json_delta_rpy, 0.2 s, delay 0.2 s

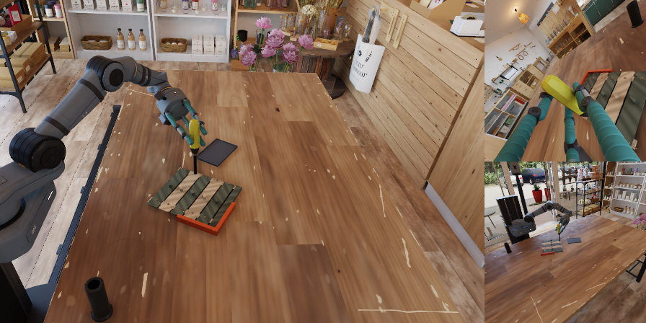R 581 251 160, 49 -84 -24, -86 -50 -1, 45. Base. Camera 590 -722 802, 11 79 -60, 99 -9 6

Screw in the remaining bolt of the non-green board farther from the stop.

{"arm": {"grip": 0.23}}
